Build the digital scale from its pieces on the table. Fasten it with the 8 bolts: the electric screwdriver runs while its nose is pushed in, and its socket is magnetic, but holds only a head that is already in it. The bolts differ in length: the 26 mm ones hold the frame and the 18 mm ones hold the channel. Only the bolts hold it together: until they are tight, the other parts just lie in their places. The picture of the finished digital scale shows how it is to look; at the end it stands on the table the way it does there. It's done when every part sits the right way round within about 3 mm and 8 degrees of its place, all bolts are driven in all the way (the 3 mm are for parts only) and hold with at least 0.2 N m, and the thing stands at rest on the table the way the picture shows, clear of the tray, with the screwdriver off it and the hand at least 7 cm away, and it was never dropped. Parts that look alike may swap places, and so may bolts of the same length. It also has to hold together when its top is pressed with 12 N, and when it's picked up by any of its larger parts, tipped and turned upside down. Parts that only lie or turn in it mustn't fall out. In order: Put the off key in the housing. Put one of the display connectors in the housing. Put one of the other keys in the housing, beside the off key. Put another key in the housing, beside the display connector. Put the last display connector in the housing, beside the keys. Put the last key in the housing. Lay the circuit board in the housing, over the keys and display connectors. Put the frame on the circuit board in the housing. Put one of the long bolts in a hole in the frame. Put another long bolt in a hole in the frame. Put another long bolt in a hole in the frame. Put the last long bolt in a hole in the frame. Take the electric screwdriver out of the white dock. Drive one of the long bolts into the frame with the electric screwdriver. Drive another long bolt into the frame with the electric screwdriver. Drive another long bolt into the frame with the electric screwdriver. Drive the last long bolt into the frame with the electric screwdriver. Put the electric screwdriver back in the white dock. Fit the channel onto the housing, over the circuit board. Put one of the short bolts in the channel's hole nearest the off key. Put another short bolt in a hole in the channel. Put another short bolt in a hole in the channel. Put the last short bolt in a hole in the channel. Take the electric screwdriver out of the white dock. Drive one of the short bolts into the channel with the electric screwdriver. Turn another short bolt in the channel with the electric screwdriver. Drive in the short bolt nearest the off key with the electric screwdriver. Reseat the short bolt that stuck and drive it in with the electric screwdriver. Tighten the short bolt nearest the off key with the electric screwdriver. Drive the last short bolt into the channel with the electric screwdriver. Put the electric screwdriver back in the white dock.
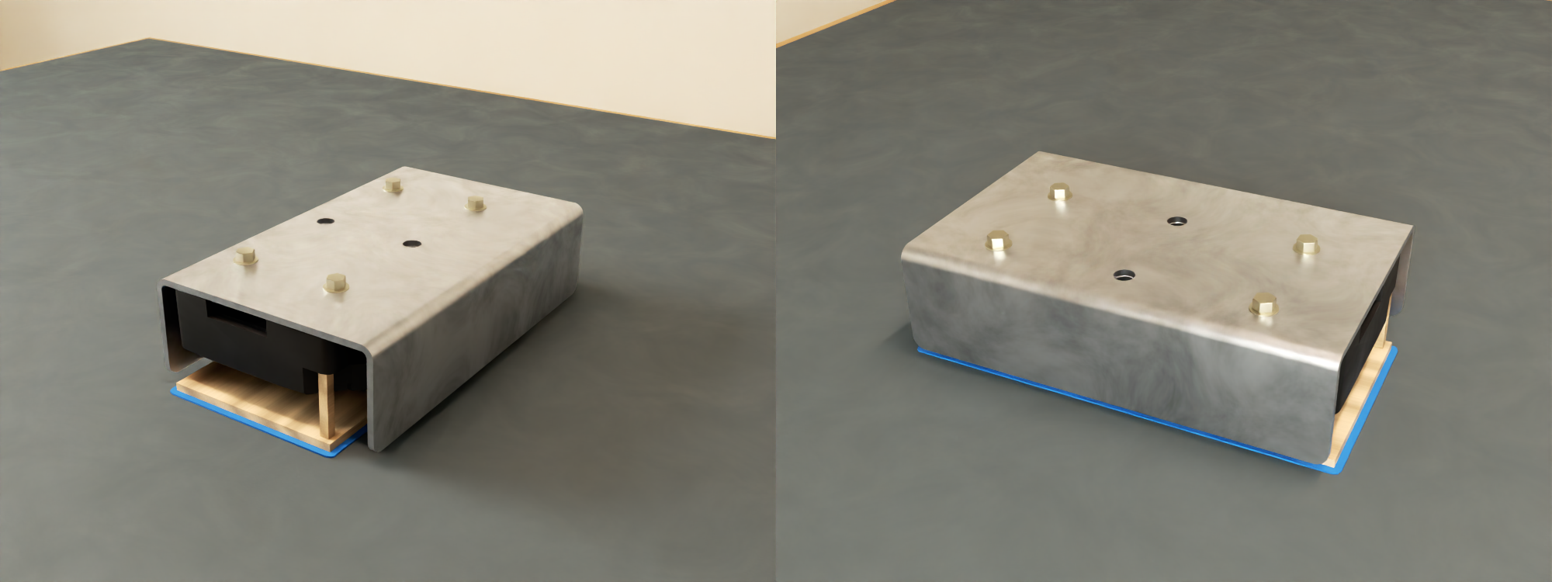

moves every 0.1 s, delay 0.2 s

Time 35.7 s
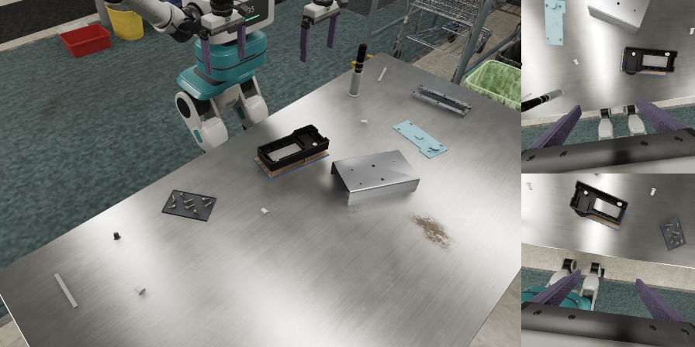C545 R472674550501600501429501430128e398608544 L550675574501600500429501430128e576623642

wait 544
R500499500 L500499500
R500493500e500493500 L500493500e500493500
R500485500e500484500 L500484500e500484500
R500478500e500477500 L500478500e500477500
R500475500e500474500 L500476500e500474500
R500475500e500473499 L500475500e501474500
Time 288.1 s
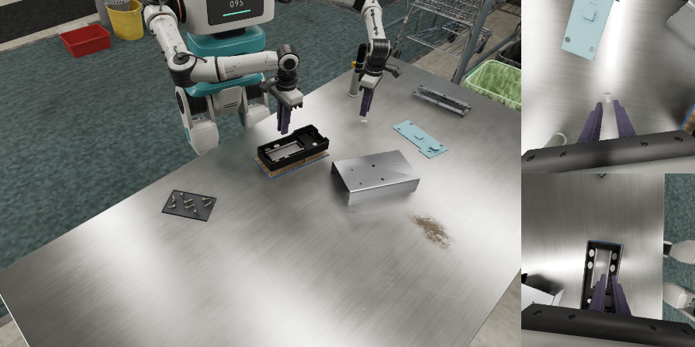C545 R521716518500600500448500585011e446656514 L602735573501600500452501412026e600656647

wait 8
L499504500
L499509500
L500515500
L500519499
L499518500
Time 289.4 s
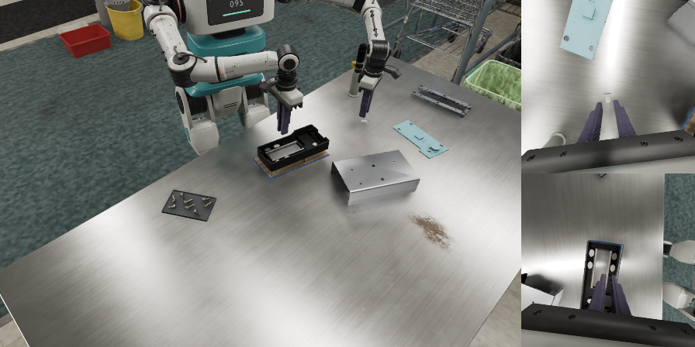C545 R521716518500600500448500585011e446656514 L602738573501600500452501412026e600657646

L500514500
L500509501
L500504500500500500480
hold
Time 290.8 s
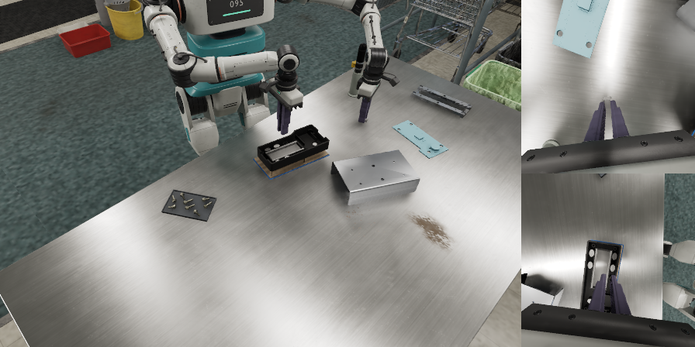C545 R520716518500600500448500585011e446656514 L602742572501600500452501412013e599658646

L500489500
L500495500
hold
hold
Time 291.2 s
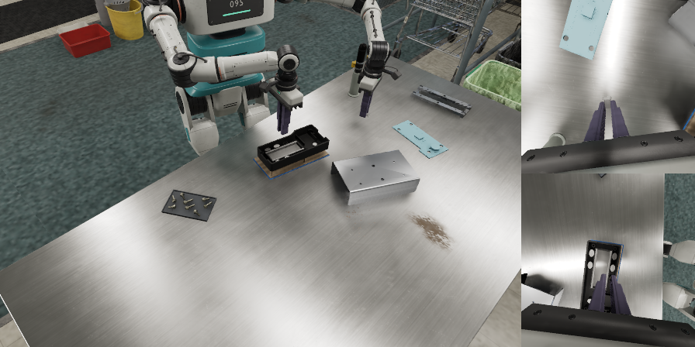C545 R520716518500600500448500585011e446656514 L602737573501600501452501412013e600657646

hold
Le495521504
hold
L500501502500500500500
hold
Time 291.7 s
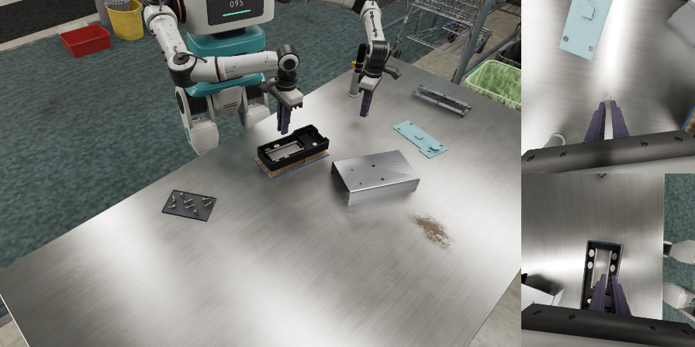C545 R520716518500600500448500585011e446657514 L601737572500600500452501412013e598662647

L500500500
L499499498499502500500
L495497494497505500500
L490495489493510500500
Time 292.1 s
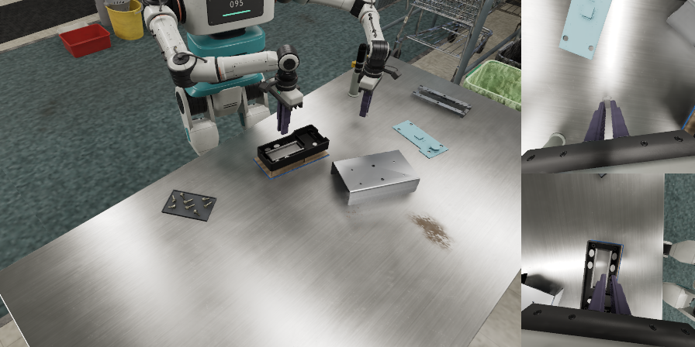C545 R521716518500600500448500585011e446657514 L601737572501600500451500413013e598662647

L484493485490517500500
R502499500500499499506 L478490480486522500500
R505496501501496497500 L472488475483526499500
R511492501503492494512 L471487472481529497500
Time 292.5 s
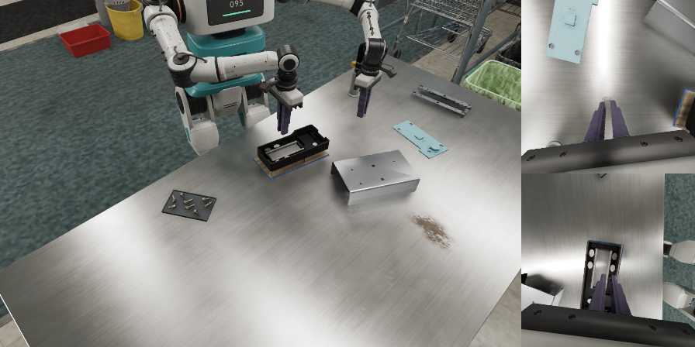C545 R521716518500600500448500585011e446657514 L596734567500599488435491425013e598660651

R517489502504488491500 L471486471480529495500
R524485504505483488517 L471486471480528493500
R530481505506479484500 L471485471479527492500
R533480505505477482504 L472483471479526490500
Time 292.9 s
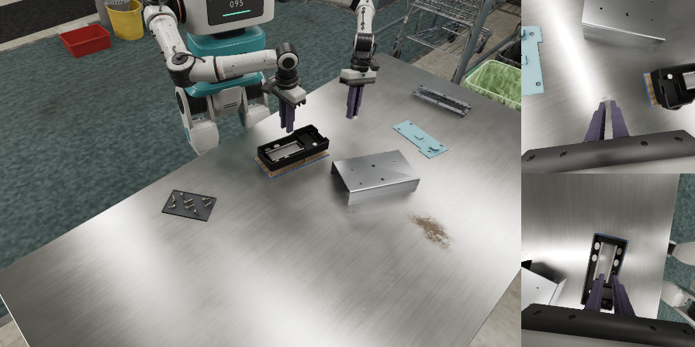C545 R527712519511599505436503577028e446656514 L583729554495592461409480464013e598659655

R533480505504477481500 L472482472479525488500
R532483506503480482500 L471483472478523486500
R528489506501484484500 L471483473478522484500
R523496506501488488500 L472484475479519484500
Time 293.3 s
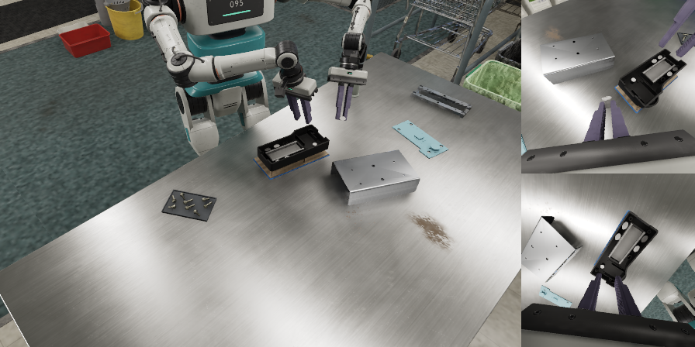C545 R541703521532592520416518551032e447657515 L571721541490577437401493508013e597660655

R518502505500492492500 L475486479481516486500
R512504503500496495500 L482489484485512489500
R506506502 L488493489490508492500
R503505502 L494496494495505495500
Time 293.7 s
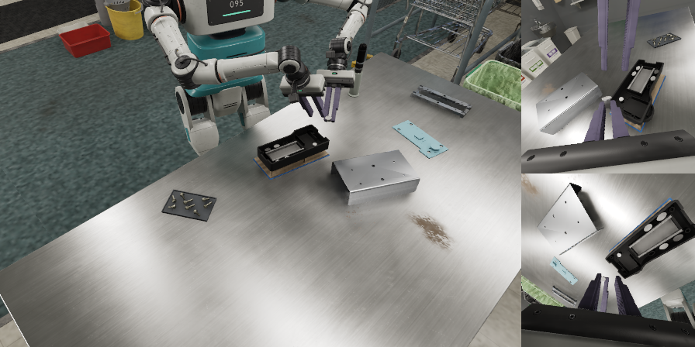C545 R550702524543586527413531537032e450660516 L559714531485558420408522533013e596665654

R501502501500500500500 L498499498498502498500
R500500500
L500500500
hold
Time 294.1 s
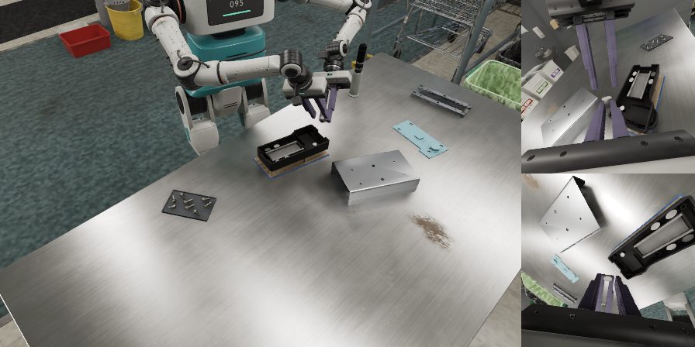C545 R551704524543586528413532537032e450660517 L557713528484554417412531537013e596666653

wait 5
R502503502499499500500
R504507504499497500500
R505510505499497500500
R506512504498497499500
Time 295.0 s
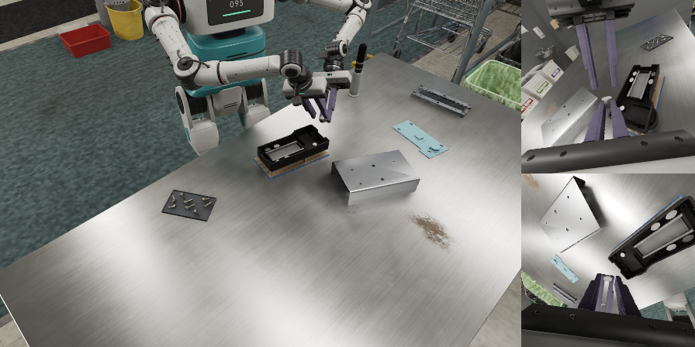C545 R552705525543586528412532536032e451661518 L557713528484554417412530536013e596666653

R505510503
R503506502500499500485
R501502501500500500500
hold
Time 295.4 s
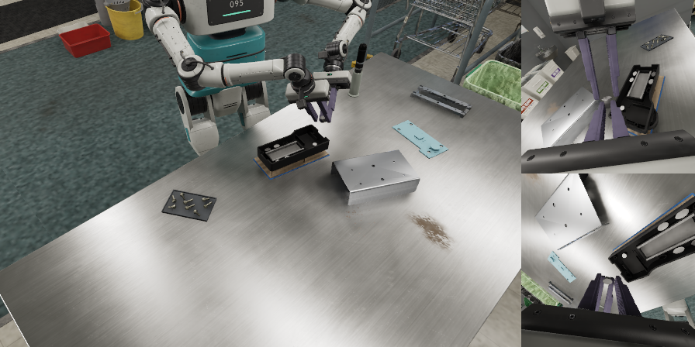C545 R554709527543586528411534532032e453662519 L557713528484554417412530536013e596666653

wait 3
R500501500500500500493
hold
hold
R500500500500500500504
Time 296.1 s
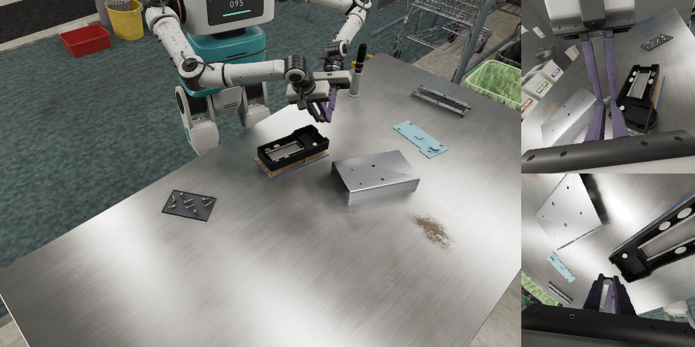C545 R554709527543586528411534532022e453662519 L557713528484554417412530537013e596666653

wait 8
Re499494497
hold
hold
hold
hold
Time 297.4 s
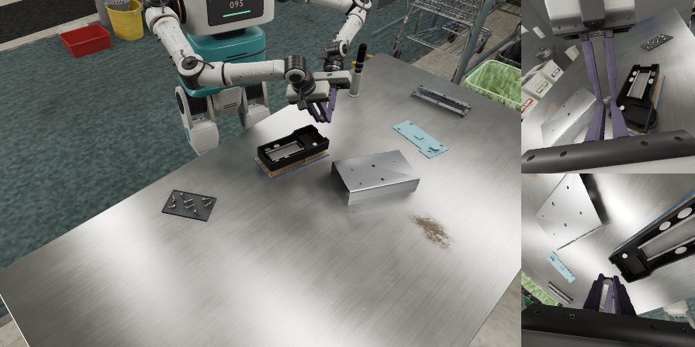C545 R554709527543586528411534532022e452661518 L557713528484554417412530537013e596667653

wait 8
L500500500500500500516
hold
hold
hold
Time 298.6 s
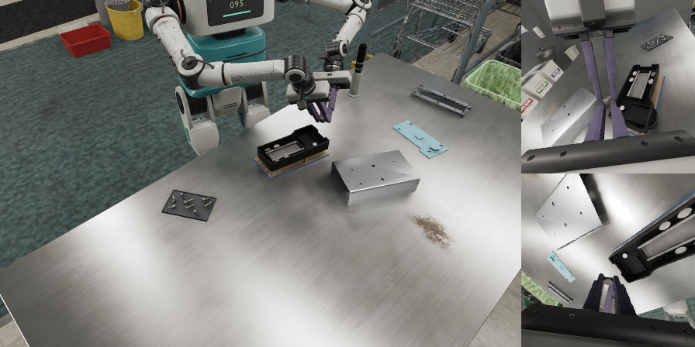C545 R554709527543586528411534532022e452661518 L557713528484554417412530537023e596667653

L500500500
hold
L500499501
L501497504
L504496507500499501514
L510495510501498501500
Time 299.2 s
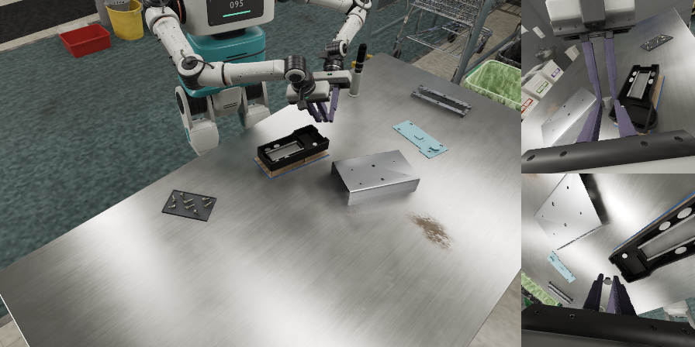C545 R554709527543586528411534532022e452661518 L557712529484554417412530537029e596666654

L518495512503496502528
R498498499 L529497512504493503500
R495497498498498501500 L539502510506490504519
R490498498495494502500 L548507507507488505500
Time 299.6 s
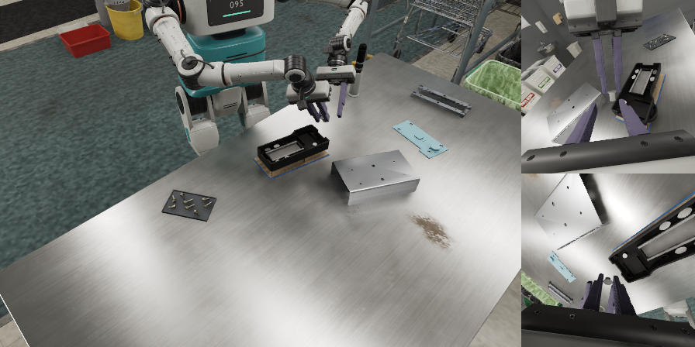C545 R554709527543586528411534532022e452661518 L565710534488556418409526532057e597658659

R484502498492490504500 L554509505508486506514
R477506497489484506500 L555510504508485506500
R472509496486479508500 L554510504507485506511
R468513496485476509500 L552510505507484505500
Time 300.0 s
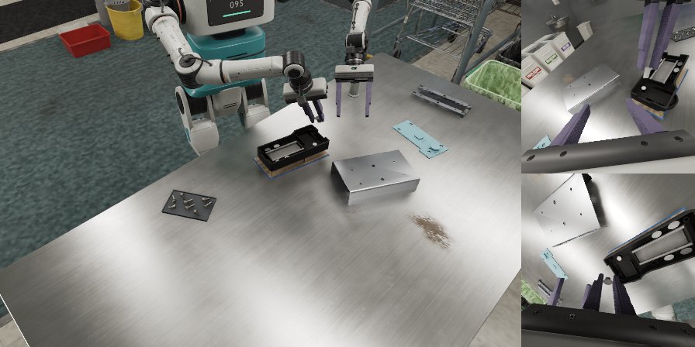C545 R547710525534591523406532513022e451658516 L588714537499565424402515514085e597654661

R467516497485474510500 L552510506507484505505
R468518497486474511500 L553509505506484504500
R470518497488475512500 L554509505506483504500e502504489
R476518498491480510500 L555509505505483504500
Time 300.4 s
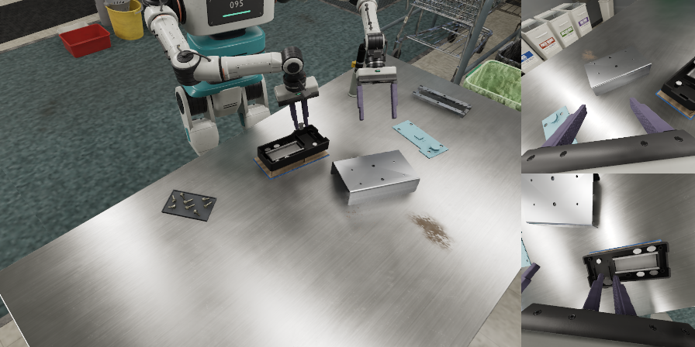C545 R533716524514599510406516471022e449655515 L611718539510572432401506492101e597656659

R483519499494486507500 L555508505505483503500
R490518500496492505500 L554509505505483503500
R496515500498496502500 L551509504504483503505
R499510500 L545508503503485502500
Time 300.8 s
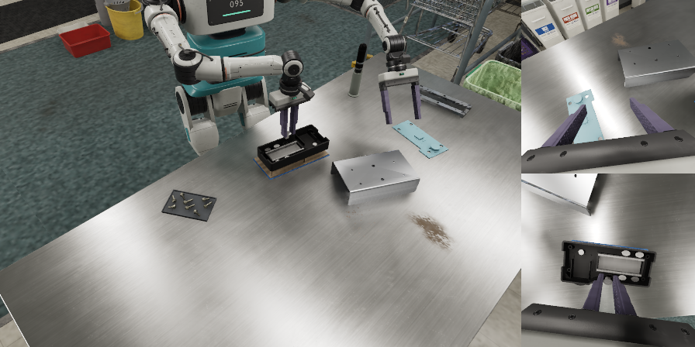C545 R525724523501600501414501448022e450655516 L635722542522578442406501467101e598659652

R500505500500500500500 L539506503503487501500
L529504502502490500500
L518503501501494499505
L509501500500497499505
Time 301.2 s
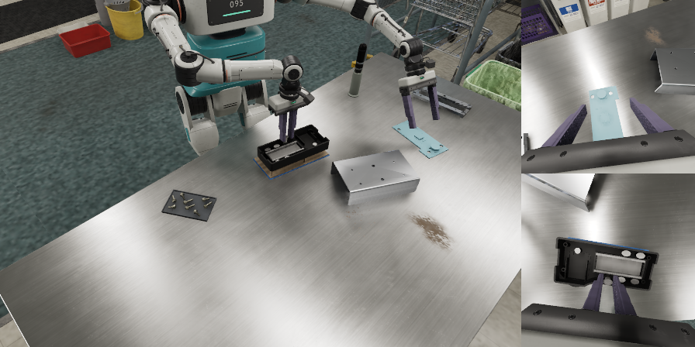C545 R525727523500600500415500447022e450657516 L652725543529582450414500449101e598663644

R500500500 L503500500500499500505
L500500500
L499500500500500500497
hold
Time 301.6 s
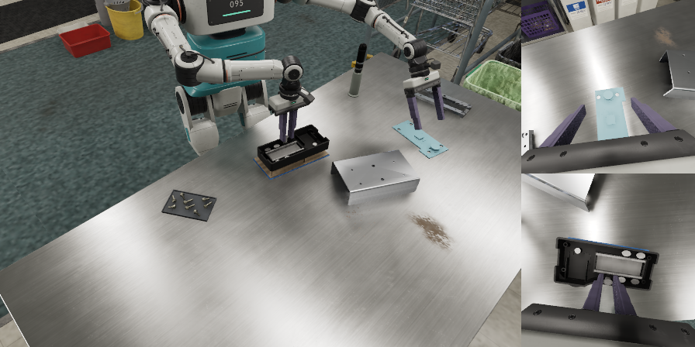C545 R525727523500600500415501447022e450657516 L654726543531582451415500447106e598664642

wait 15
R501501500
hold
R501502500
hold
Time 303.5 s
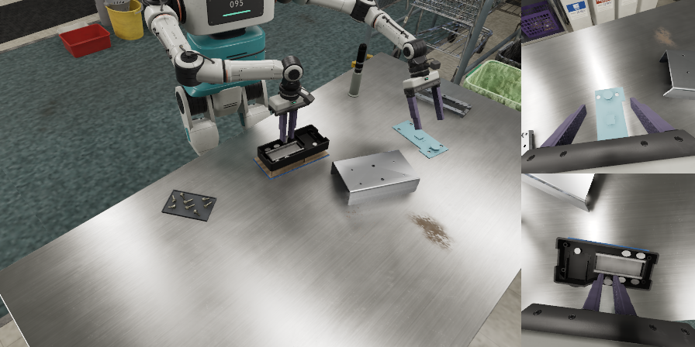C545 R525728523500600501415501447022e450657516 L654726543531582451415500447103e598664643

R500502500
hold
R500502500
hold
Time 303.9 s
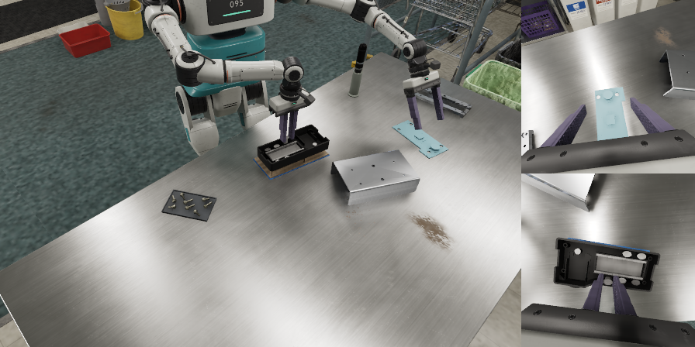C545 R525728523500600500415500447022e451657516 L654726543531582451415500447103e598664643

hold
hold
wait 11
R500503500
R500506500
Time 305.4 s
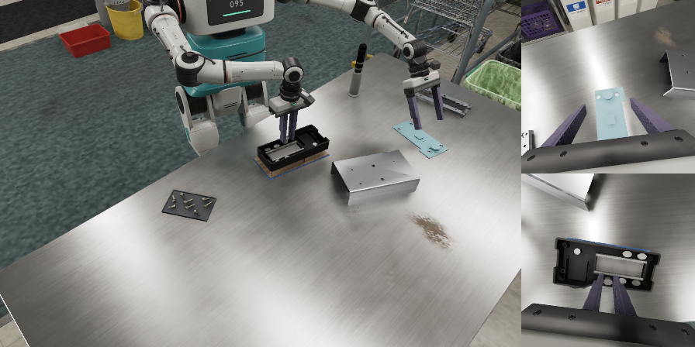C545 R525729523500600500415501447022e451657516 L654726543531582451415500447103e598664643

R500508500
R500507500499500500500
R499505500
R499503499
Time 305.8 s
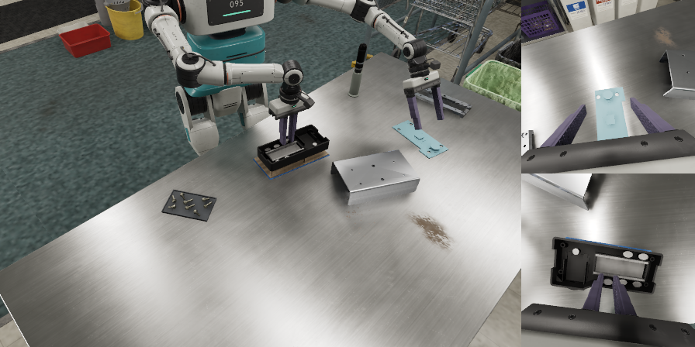C545 R525732523500600500415500447022e451658517 L654726543531582451415500447103e598664643

R500502500
R501501501
hold
R500500500
